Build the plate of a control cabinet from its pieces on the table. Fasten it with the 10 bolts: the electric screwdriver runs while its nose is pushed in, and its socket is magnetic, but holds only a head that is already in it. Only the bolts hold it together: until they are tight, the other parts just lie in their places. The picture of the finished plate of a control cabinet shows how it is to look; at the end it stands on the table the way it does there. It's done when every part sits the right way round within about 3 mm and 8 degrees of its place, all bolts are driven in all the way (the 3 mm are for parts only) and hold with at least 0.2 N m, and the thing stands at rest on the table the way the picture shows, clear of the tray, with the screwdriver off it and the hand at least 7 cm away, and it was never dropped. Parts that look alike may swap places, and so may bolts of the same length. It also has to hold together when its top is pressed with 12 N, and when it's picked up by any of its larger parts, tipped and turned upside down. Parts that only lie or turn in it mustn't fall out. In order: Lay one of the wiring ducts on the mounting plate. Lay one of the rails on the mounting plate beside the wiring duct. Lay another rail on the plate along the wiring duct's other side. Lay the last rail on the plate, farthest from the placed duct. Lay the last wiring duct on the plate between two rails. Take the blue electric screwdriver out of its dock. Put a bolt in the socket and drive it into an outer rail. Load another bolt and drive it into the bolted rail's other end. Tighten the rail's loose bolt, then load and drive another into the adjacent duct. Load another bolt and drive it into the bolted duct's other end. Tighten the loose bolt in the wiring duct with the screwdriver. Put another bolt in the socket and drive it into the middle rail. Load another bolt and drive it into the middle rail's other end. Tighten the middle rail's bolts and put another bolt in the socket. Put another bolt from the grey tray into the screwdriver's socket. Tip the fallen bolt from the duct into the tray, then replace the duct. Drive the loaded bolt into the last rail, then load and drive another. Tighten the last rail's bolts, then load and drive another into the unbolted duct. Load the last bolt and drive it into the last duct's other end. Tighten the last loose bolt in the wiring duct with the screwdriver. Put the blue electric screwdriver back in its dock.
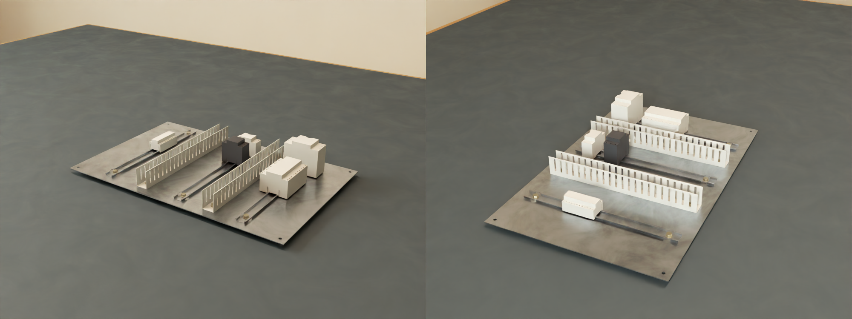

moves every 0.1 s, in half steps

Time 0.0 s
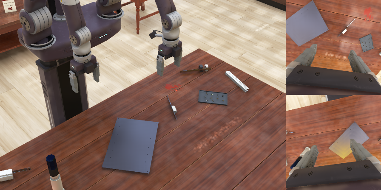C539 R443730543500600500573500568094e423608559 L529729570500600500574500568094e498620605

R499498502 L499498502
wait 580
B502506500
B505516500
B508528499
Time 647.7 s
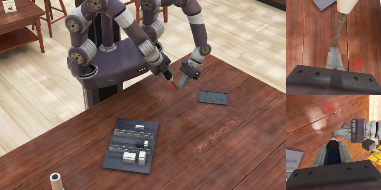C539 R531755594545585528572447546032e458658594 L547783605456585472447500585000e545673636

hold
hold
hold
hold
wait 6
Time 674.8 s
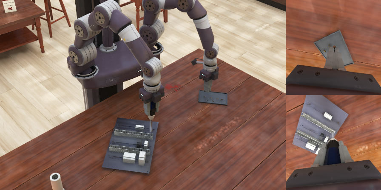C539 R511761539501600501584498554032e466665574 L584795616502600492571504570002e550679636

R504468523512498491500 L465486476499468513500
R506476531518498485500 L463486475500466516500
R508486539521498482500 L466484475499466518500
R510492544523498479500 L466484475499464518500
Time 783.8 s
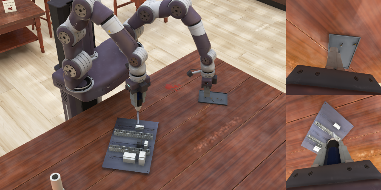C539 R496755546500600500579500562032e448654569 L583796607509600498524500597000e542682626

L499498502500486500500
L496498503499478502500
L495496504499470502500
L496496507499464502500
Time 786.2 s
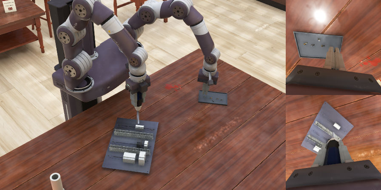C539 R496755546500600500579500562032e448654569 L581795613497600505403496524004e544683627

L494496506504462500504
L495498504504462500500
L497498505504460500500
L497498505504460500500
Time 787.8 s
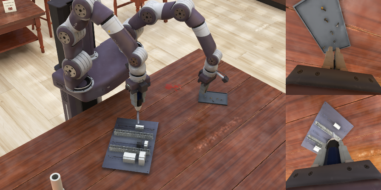C539 R496755546501600500579500562032e448654569 L579797617489599510433500426008e546686627

L500514500
hold
hold
hold
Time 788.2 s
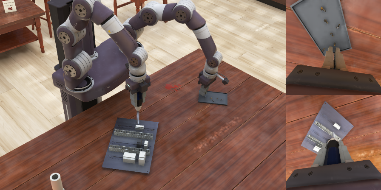C539 R496755546500600500579500562032e448654569 L579800617489599511433500425008e547688627

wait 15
L497500501500498500500
L496504500500494500500
L496510500500492500500
L496512500
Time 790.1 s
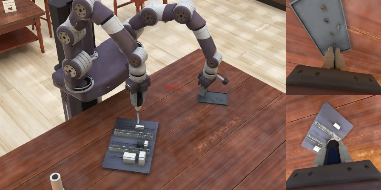C539 R496755546500600500579500562032e448654569 L579801616488599510436500424008e548689627

L496510500498498499500
L498508499
L498506499
hold
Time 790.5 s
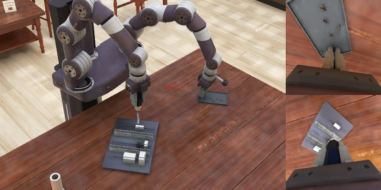C539 R496755546500600500579500562032e448654569 L579803616488599509437500423008e548690626

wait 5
L499500502
L498498504500500500503
L498498504500500500503
L496500503500498500497
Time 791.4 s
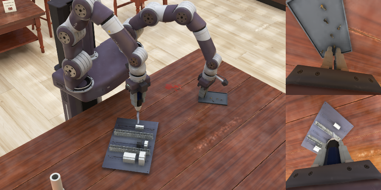C539 R496755546500600500579500562032e448654569 L579803616488599509437500423011e548690627

hold
L499500502
hold
hold
L503500499
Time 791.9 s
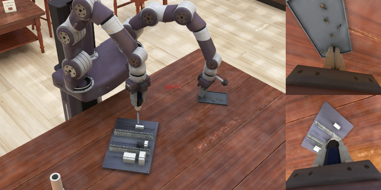C539 R496755546501600500579500562032e448654569 L579803617488599509437500422005e548690627

L504500497
L506500497
L505500496
hold
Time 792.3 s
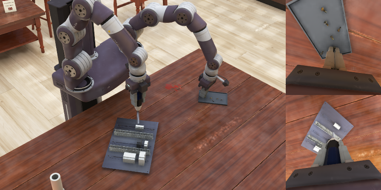C539 R496755546500600500579500562032e448654569 L580803616488599509437500422005e549691626

hold
hold
L499500502500502500495
hold
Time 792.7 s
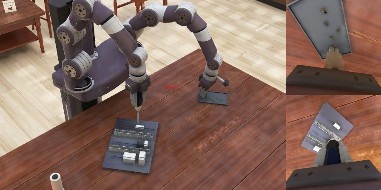C539 R496755546500600500579500562032e448654569 L580803616488599510437500422002e549691626

L497500501500500500500
hold
L497498501
L497494501
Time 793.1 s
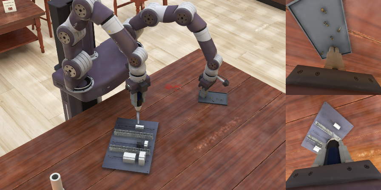C539 R496755546500600500579500562032e448654569 L580803616488599510437500422002e549691626

L497488501
L498478499
L498472499
L497468501
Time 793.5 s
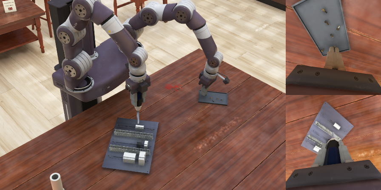C539 R496755546500600500579500562032e448654569 L580799616488599510437500422002e547688627

L497472501
L498484499
hold
L497498501
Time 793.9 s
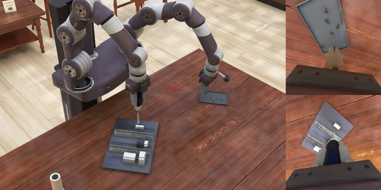C539 R496755546500600500579500562032e448654569 L580796616488599510437500422002e546686627

hold
hold
hold
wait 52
R500496504 L496496500499504502500
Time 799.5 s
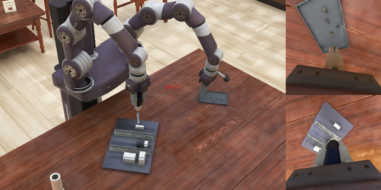C539 R496755546500600500579500562032e448654569 L580796616488599510437500423002e546686627

R504496509503498499500 L490494501495508504500
R509494516505494498500 L483492502489514508500
R513492523507492495500 L473492503485520510500
R519492531510490494500 L467490502483526511500
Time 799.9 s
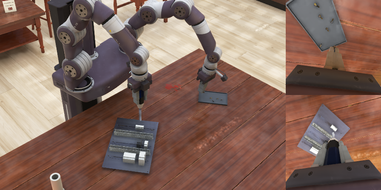C539 R499755550502600504576496565032e448654569 L576795616483598504428490431002e546684629

R523490538510490494500 L462488502482528513500
R526490544513488493500 L464486503480528512500
R528490549514486492500 L463488505478528511500
R529488550514484492500 L461488504475528509500
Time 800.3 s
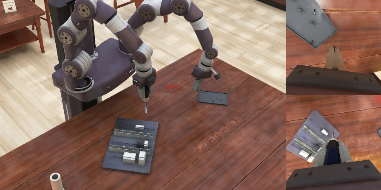C539 R505753559506599513569486571032e450654570 L568793617475597493417475450002e544681633

R528486552515484490500 L461486504474526506500
R528486552516486491500 L461486504475526504500
R529488550515486490500 L461486504474528502500
R530488549515486490500 L461486504473528499500
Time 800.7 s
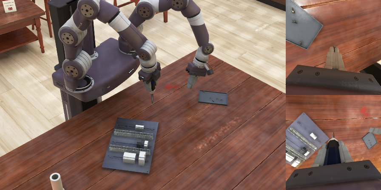C539 R512751570511596524560474576032e452654571 L560790617471594481410466474002e542678637

R529488550515486490500 L461488504474526497500
R529488550516486488500 L461486504475526495500
R529488550514486487500 L461486504473526495500
R529488550514486487500 L460486503474526490500
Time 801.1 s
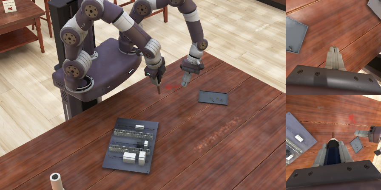C539 R519750581515593535549463579032e455655572 L553788618470590469405468497002e539675642

R529484548514486487500 L460486503474524488500
R527486547514486487500 L460486503475524487500
R528488545514488487500 L460488503476524485500
R524494543513490489500 L460488503478524481500e479484518
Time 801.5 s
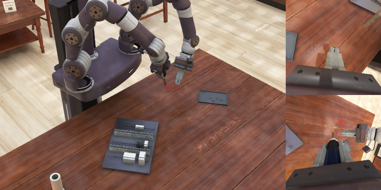C539 R525748590519587545538451579032e458657573 L544786619474587458404480519002e533672646

R520498538510490490500 L460486503479522480500
R517504532507492492500 L463486505481522480500
R512506527506496494500 L466488504483520481500
R507506520 L473490503488514484500
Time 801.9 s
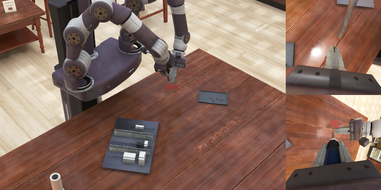C539 R529749597521584550532446578032e462659574 L537783620479584451406497535002e528669650

R502506513501498498500 L482494504494508490500
R501506507501498498500 L490496501497504496500
R500504504
hold
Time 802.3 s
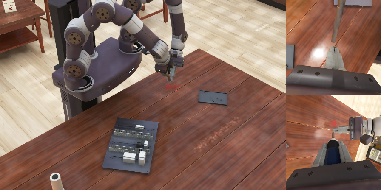C539 R530751599521584550531445578032e464660574 L536783620480584450407500537002e525669651

hold
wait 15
R496498503
R494500506
R495502509
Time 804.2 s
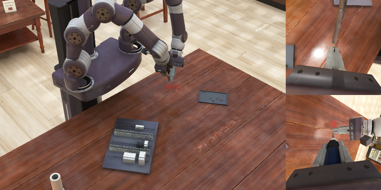C539 R529752600521584550531446578032e464660574 L536783620480584450407500537002e525669651

R494504511
R497506510
R497504505 L497498501
hold
